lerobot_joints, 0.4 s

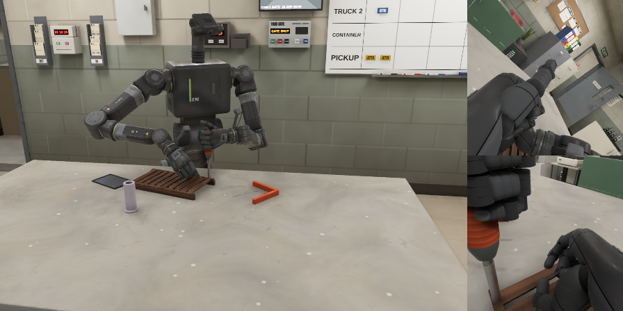R joints 39 58 -59 117 16 -38 90, 494 -168 51, 25 52 -82, 97 -13 21, 6, tips 18 32 106, 18 62 108, 6 43 74, -10 40 66, -21 39 60. L joints 31 4 -36 94 90 -41 27, 430 -162 213, -42 -91 6, -91 41 -8, 0, tips 68 -94 79, 22 -43 74, 5 -36 67, -11 -35 67, -29 -46 74. Torso joints 249. Base. Camera 1905 -591 618, -88 36 -31, 38 93 -1
{"right_j1.pos": 38.8, "right_j2.pos": 58.2, "right_j3.pos": -59.0, "right_j4.pos": 116.6, "right_j5.pos": 16.4, "right_j6.pos": -38.4, "right_j7.pos": 89.9, "right_grip.pos": 6, "right_thumb_x.pos": 17.6, "right_thumb_y.pos": 31.6, "right_thumb_z.pos": 106.3, "right_index_x.pos": 18.2, "right_index_y.pos": 62.0, "right_index_z.pos": 107.7, "right_middle_x.pos": 5.8, "right_middle_y.pos": 43.1, "right_middle_z.pos": 74.0, "right_ring_x.pos": -9.9, "right_ring_y.pos": 40.1, "right_ring_z.pos": 65.8, "right_little_x.pos": -20.9, "right_little_y.pos": 39.4, "right_little_z.pos": 59.8, "left_j1.pos": 30.5, "left_j2.pos": 3.8, "left_j3.pos": -35.8, "left_j4.pos": 94.2, "left_j5.pos": 90.3, "left_j6.pos": -40.6, "left_j7.pos": 27.3, "left_grip.pos": 0, "left_thumb_x.pos": 67.8, "left_thumb_y.pos": -93.8, "left_thumb_z.pos": 79.1, "left_index_x.pos": 21.6, "left_index_y.pos": -42.9, "left_index_z.pos": 74.2, "left_middle_x.pos": 4.7, "left_middle_y.pos": -36.3, "left_middle_z.pos": 67.4, "left_ring_x.pos": -11.3, "left_ring_y.pos": -35.4, "left_ring_z.pos": 66.8, "left_little_x.pos": -28.9, "left_little_y.pos": -46.3, "left_little_z.pos": 74.2, "t1.pos": 249.5, "forward.pos": 0.0, "left.pos": 0.0, "turn_left.pos": 0.0}

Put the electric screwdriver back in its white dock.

{"right_j1.pos": 38.9, "right_j2.pos": 58.2, "right_j3.pos": -59.0, "right_j4.pos": 116.6, "right_j5.pos": 16.4, "right_j6.pos": -38.4, "right_j7.pos": 89.9, "right_grip.pos": 6, "right_thumb_x.pos": 17.6, "right_thumb_y.pos": 31.8, "right_thumb_z.pos": 106.3, "right_index_x.pos": 18.1, "right_index_y.pos": 61.4, "right_index_z.pos": 107.6, "right_middle_x.pos": 6.2, "right_middle_y.pos": 43.2, "right_middle_z.pos": 73.2, "right_ring_x.pos": -10.0, "right_ring_y.pos": 40.3, "right_ring_z.pos": 65.4, "right_little_x.pos": -21.1, "right_little_y.pos": 39.5, "right_little_z.pos": 59.5, "left_j1.pos": 30.5, "left_j2.pos": 4.1, "left_j3.pos": -35.9, "left_j4.pos": 94.2, "left_j5.pos": 89.9, "left_j6.pos": -40.6, "left_j7.pos": 28.0, "left_grip.pos": 0, "left_thumb_x.pos": 65.3, "left_thumb_y.pos": -95.8, "left_thumb_z.pos": 79.2, "left_index_x.pos": 21.7, "left_index_y.pos": -43.5, "left_index_z.pos": 70.2, "left_middle_x.pos": 4.7, "left_middle_y.pos": -37.7, "left_middle_z.pos": 62.2, "left_ring_x.pos": -11.5, "left_ring_y.pos": -36.3, "left_ring_z.pos": 64.1, "left_little_x.pos": -28.9, "left_little_y.pos": -45.9, "left_little_z.pos": 72.5, "t1.pos": 249.3, "forward.pos": 0.0, "left.pos": 0.0, "turn_left.pos": 0.0}
